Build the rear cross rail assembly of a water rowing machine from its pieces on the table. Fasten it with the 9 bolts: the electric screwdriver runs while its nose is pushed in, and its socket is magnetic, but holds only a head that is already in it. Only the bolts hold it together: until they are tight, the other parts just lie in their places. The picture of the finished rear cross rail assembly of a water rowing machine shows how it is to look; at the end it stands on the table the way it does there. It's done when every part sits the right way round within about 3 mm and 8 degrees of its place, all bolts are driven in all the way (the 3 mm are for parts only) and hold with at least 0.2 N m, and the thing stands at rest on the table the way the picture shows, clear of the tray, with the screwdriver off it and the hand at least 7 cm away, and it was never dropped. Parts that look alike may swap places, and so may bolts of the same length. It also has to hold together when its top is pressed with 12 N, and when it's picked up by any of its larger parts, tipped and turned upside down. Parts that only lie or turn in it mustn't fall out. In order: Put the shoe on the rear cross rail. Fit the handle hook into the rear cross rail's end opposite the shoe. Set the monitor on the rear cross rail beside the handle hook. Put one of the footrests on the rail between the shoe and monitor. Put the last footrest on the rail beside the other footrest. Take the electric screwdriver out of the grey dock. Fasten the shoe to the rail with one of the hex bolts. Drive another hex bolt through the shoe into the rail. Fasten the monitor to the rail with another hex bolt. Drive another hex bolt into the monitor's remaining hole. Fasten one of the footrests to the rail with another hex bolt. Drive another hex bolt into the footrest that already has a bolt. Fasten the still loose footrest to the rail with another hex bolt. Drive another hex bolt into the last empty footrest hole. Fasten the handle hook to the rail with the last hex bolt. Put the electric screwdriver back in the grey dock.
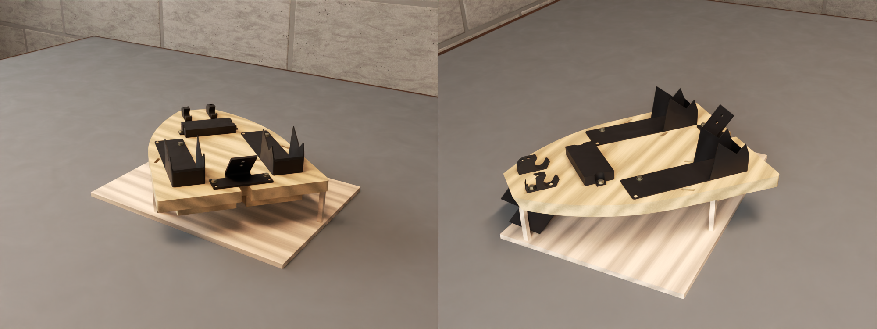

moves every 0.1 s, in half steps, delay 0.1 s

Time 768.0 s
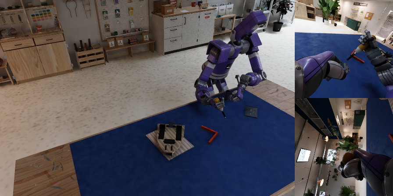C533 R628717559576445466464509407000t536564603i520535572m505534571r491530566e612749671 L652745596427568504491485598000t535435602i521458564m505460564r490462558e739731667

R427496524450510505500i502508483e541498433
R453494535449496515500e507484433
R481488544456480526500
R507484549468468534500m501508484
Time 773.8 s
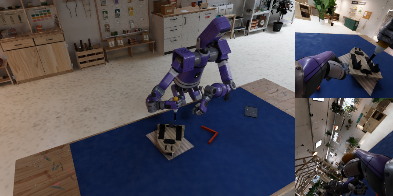C533 R551705552581487557556491418000t536564602i520535572m505534571r491531566e510730616 L572745558427568503490485598000t535435602i521458564m505460564r490462558e659731629

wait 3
Ri501508484
hold
hold
Rt499509494
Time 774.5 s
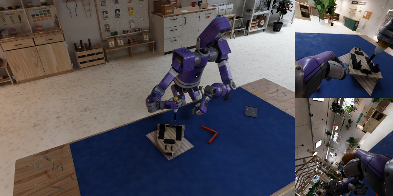C533 R551705552581487557556491418000t536564602i519535572m505534571r491531566e510730616 L572745558427568503490485598000t535435602i521458564m505460564r490462558e659731629

Rr500510487
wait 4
Ri502508485
Rt498509495
hold
hold
R503508503
R504518506r499510487
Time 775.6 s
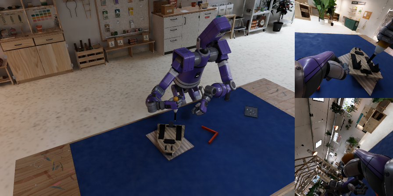C533 R551705552581487557556491418000t536564603i520535572m505534571r491531566e510730616 L572745558427568503490485598000t535435602i521458564m505460564r490462558e659731629

R504530506
R501538503
R499542502
R499536502
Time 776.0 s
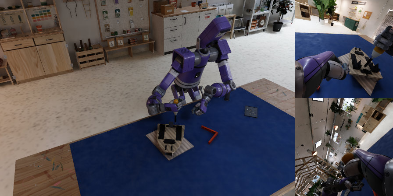C533 R552712553581487557556491418000t536564603i520535572m505534571r491531566e512732617 L572745558427568503490485598000t535435602i521458564m505460564r490462558e659731629

R500528500
R502520501t497510493
R502512501
hold
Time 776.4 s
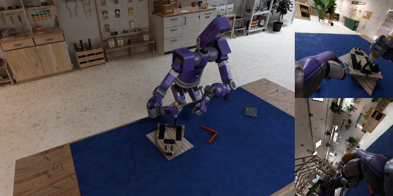C533 R552717553581487557556491418000t536564603i520535572m505534571r491531566e513733617 L572745558427568503490485598000t535435602i521458564m505460564r490462558e659731629

hold
hold
hold
hold
Rt498509494
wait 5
R500500500
R500502500
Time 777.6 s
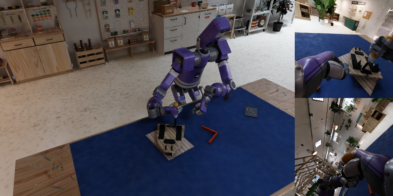C533 R552718553581487557556491418000t536565602i520535572m505534571r491531566e514733617 L572745558427568503490485598000t535435602i521458564m505460564r490462558e659731629

R500504500
R500508500
R500510500
R500510500
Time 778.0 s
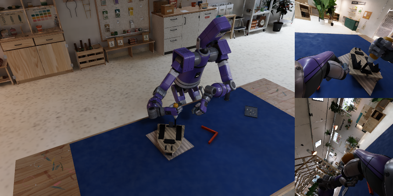C533 R551719553581487557556491418000t536565602i520535572m505534571r491531566e514734617 L572745558427568503490485598000t535435602i521458564m505460564r490462558e659731629

R500498500
hold
hold
hold
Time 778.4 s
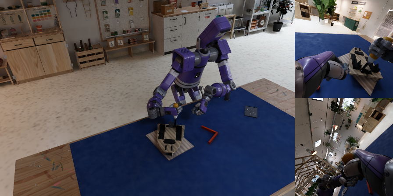C533 R551719553581487557556491418000t536565602i520535572m505534571r491531566e514734617 L572745558427568503490485598000t535435602i521458564m505460564r490462558e659731629

hold
Ri502508484
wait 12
Rt499509494
R500500500
hold
hold
R501502498
R501500498
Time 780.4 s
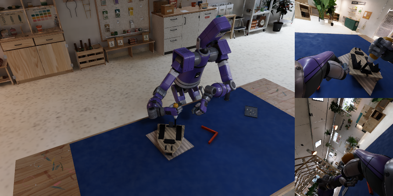C533 R551719553581487557556491418000t536565602i520535572m505534571r491531566e514734617 L572745558427568503490485598000t535435602i521458564m505460564r490462558e659731629

hold
R503498499t498509495
hold
R500500500
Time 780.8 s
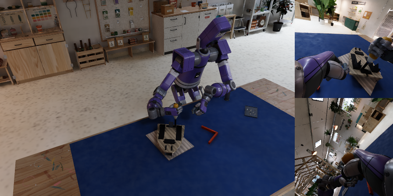C533 R552719552581487557556491418000t537565602i520535572m505534571r491531566e514734617 L572745558427568503490485598000t535435602i521458564m505460564r490462558e659731629

Rt497509494
R499500502
R499500502
hold
hold
R500500500
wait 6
Ri502508485
R499500502
R501500503
R501500503
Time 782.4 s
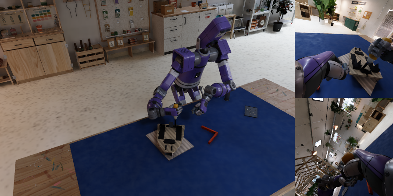C533 R552720552581487557556491418000t536565602i520535572m505534571r491531566e514734617 L572745558427568503490485598000t535435602i521458564m505460564r490462558e659731629

R499500502
hold
R498500499
R498500499
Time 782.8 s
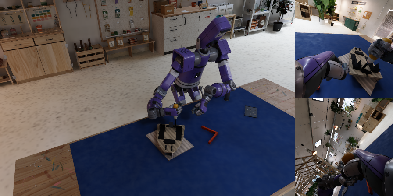C533 R551720553581487557556491418000t536565602i520535572m505534571r491531566e514734617 L572745558427568503490485598000t535435602i521458564m505460564r490462558e659731629

hold
R501502498
hold
hold
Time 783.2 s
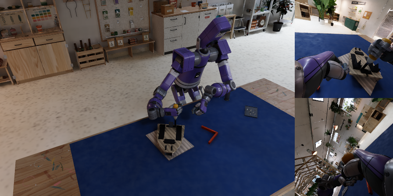C533 R551720552581487557556491418000t536565602i520535572m505534571r491531566e514734617 L572745558427568503490485598000t535435602i521458564m505460564r490462558e659731629

R501502498
R503500499
hold
hold
R499500502
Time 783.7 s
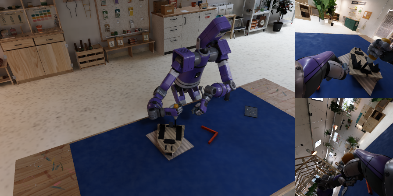C533 R552720552581487557556491418000t536565602i520535572m505534571r491531566e514734617 L572745558427568503490485598000t535435602i521458564m505460564r490462558e659731629

hold
R499498502
hold
R498500499
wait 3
